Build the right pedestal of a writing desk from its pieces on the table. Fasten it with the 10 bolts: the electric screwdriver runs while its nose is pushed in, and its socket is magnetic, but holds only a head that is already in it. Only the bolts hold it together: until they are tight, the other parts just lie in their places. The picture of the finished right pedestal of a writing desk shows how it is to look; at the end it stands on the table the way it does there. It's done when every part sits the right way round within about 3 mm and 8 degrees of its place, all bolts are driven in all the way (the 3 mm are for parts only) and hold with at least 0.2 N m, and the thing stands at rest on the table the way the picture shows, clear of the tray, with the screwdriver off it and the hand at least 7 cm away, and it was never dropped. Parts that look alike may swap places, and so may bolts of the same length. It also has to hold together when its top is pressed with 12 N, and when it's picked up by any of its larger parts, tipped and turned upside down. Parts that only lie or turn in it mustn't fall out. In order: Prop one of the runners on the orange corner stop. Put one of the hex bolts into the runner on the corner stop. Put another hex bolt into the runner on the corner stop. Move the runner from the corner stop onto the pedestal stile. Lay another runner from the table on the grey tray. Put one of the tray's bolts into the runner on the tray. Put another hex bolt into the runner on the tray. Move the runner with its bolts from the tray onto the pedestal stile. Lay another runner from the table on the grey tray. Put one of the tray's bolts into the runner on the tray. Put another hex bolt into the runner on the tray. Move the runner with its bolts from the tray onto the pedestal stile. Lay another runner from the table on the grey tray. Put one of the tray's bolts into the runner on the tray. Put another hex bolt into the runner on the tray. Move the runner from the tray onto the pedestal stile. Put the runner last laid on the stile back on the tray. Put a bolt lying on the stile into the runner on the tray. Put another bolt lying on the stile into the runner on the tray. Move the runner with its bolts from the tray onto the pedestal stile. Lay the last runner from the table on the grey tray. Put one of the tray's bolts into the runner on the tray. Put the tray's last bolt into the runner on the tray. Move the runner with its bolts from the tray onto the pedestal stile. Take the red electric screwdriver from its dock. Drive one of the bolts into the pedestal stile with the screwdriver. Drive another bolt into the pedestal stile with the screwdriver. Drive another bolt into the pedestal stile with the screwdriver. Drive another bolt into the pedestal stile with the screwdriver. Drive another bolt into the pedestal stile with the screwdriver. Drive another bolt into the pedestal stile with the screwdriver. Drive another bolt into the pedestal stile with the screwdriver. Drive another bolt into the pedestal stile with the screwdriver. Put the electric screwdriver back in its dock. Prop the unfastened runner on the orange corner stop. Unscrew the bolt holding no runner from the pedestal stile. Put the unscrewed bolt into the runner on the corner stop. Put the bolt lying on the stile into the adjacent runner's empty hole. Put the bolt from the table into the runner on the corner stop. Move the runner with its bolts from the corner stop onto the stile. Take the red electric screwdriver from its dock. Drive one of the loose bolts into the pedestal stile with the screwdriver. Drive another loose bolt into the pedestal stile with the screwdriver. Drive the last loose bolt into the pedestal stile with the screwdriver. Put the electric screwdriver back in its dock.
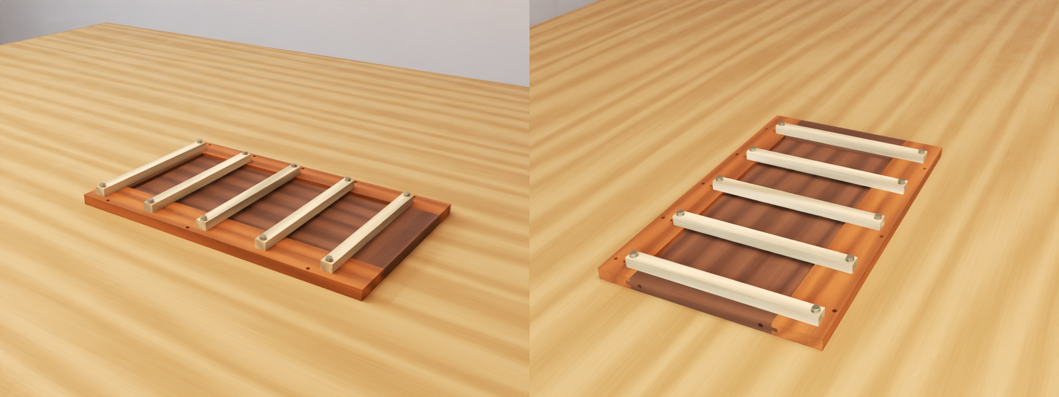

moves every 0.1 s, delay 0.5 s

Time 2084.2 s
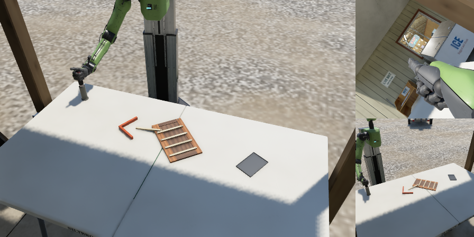C540 R354746643549486414413490452000t565595580i523535561m505531557r489529554e380733758

hold
hold
hold
hold
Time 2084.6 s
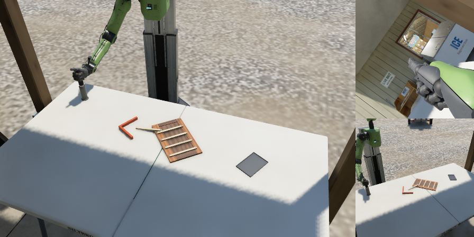C540 R354746643548486414412490453000t565595580i523535561m505531557r489529554e380733757

R500500501500500500500i499501498m500502497r500502497
Rt500499501i498499518m500499504r500501499
Rt503498501i499527553m500507544r501499521
Rt503495504i505583552m500554571r500524558
Rt503494506i513609511m500615543r493580562
Rt502495505m501618496r487619515
Rm501572470
Rt500499501i502509490
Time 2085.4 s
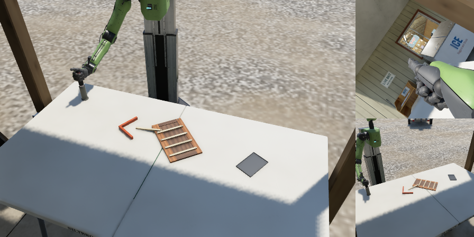C540 R354746643548486414412491453000t565595580i521533572m505530560r489529556e381733757

Rm500506493r499510488
Rr500503496
R498499501
R493499504
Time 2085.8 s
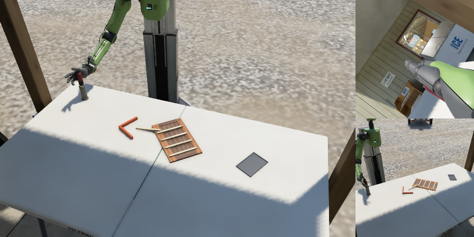C540 R354746643548486414413490452044t569588586i533643597m506651605r478638605e380733758

R487499507
R480500511500500500500
R476500514
R475499515500499500500
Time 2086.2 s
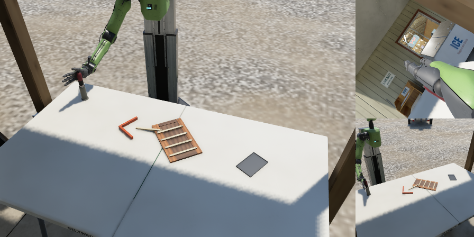C540 R354746644549486414413490452048t569588587i534646594m506657598r477648593e380732758

R478499514
R484500510
R490500506
R496500502
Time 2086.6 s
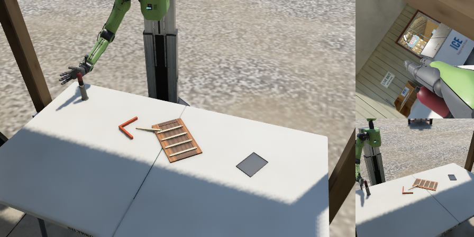C540 R346746648549486414413490452048t569588587i534646594m506657598r477648593e375730759

hold
hold
hold
hold
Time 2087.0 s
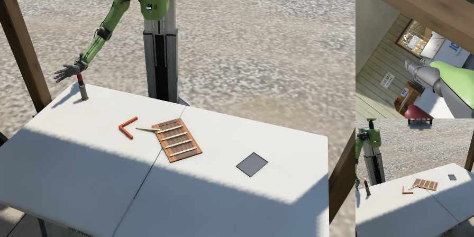C540 R339746653550486414413490451048t569588587i534646594m506657598r477648593e372727760

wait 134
Rt501498501i500499501
Rt506484510i494492510m499482516r500494507
Rt499452529i488479521m498436528r504461526
Rt471423536i486470524m499399501r510414516
Rt444419525i489473518m501411463r512403473
Ri493484509m503453451r508437449
Rt473479500i496489505r503479460
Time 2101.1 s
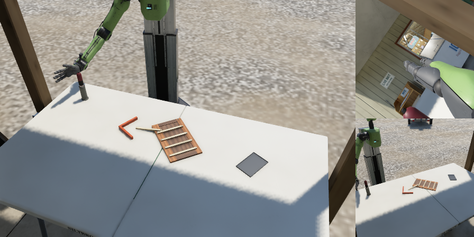C540 R338746653549486414413490451049t569587587i534645594m506656599r477648593e372727760

Rt493490497m500499490
Rt495495498m500500496r500500494
hold
hold
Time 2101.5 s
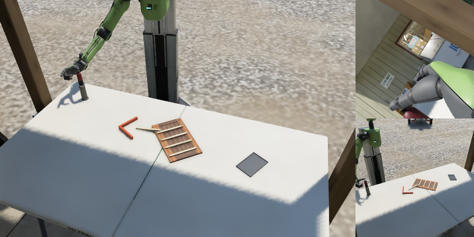C540 R338746653549486414413490451066t526497626i517612621m506545586r489542583e372727760

hold
hold
hold
hold
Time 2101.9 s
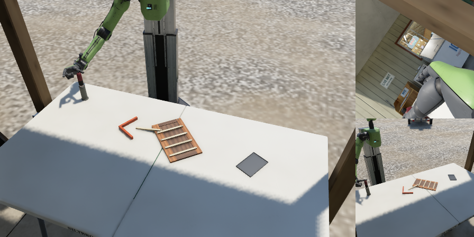C540 R338746653549486414413490451072t517488623i515606624m506544575r490540568e372727760

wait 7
Rt500504502i500497501
R500495499499499501500t500513502i500486502
R500488499497498503500t500515501i500483499
R501477497495497505500i500487496
R502468495493496506500t500507495i500489486
R504461492492496507500t500509489i501489484
R506457488492497508500t501511483i501490488
R507456484492499509500t501510486i502490495
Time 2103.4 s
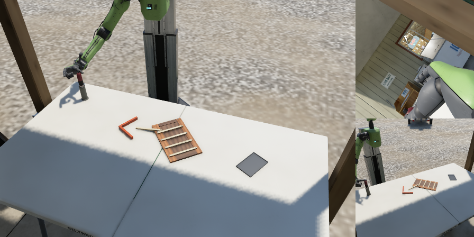C540 R338743653551485415414488451054t515499625i515592625m506543574r490541566e371727760

R508458480493501508500t501511492i501490499
R510464474496504506500t501510497i501489500
R514473467500508505500t501511499i500495500
R517483461504511503500t501508500i501496500
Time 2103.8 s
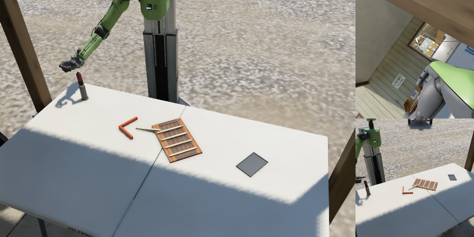C540 R340727649557482420419473449033t516512614i516577608m506543574r490541566e367724759

R519492457507513501500i500498500
R518498458509512500500t499496500i500498499
R517500461510511500500t500501498i501493497m500500498r500500498
R513500470510508500500t500508496i502488495m500500497r500500497
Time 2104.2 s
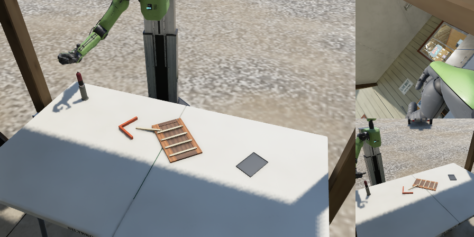C540 R345711638554483417419462455014t517525606i517565608m506543574r490541566e368723753

R509500480508505500500t501513495i502486494m500500497r500500497
R505499490504503500500t501511496i501492496m500500497r500500497
R502500496t500496504i498510505m500500502r500500503
Rm500500502
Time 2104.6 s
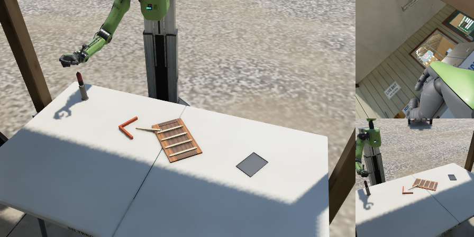C540 R352710620538494408412466466011t517527606i518562607m506543574r490541566e378726741

hold
Rt500497501m500500502r500500501
Ri500501500
R503500499 B502500506
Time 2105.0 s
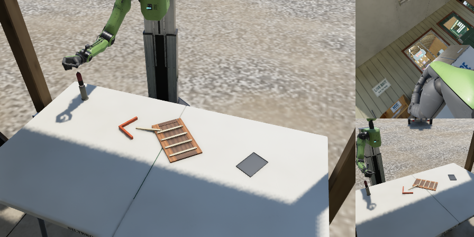C540 R354710614534501406411468468000t518538603i520553603m506543570r490540563e381726737

R509500495500500500500 B506500516
R520500488500499499500 B511500529
R529501483499498499500 B516501541
R534502481 B521501552
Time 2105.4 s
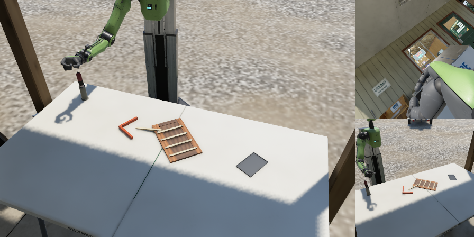C540 R354710614534501406411468468007t518531607i518563608m506543574r490540566e381726737

R533501484500498500500 B524501560
R528500489 B526502567
R525500492500499500500 B528502573
R521500495499499500500 B529502574
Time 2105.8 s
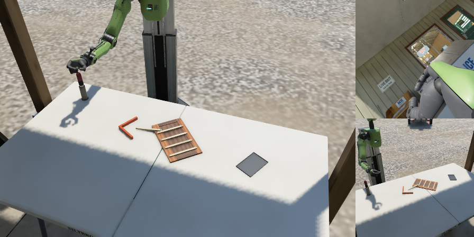C540 R375710598542500409414469460007t518531607i518563608m506543574r490540566e390727722

R514501498500499500500 B530502575
R507500500 B530502575
R502499501 B528502571
R496499501 B525502565
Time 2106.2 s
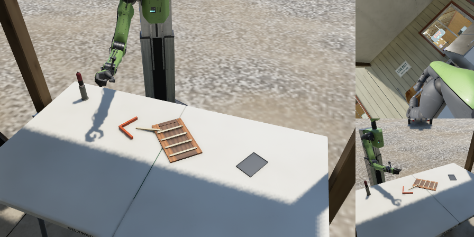C540 R427710569561499421425469442007t518531607i518563608m506543574r490540566e413727694

R488499501 B523501558
R480499500500501500500 B520501548
R473500498 B515501538
R470500497500501500500 B510501527
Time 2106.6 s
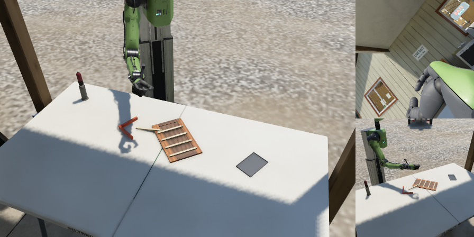C540 R479711553578499437440469426007t518531607i518563608m506543574r490540566e436727671

R466498497500502501500 B505500514
R463497496
R466499496500502501500
R477499496
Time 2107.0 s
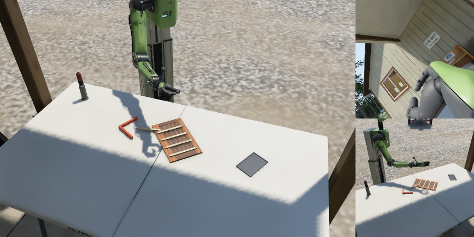C540 R506711547586499449451469418007t518531607i518563608m506543574r490540566e447728659

R489500497
R496500498
hold
hold
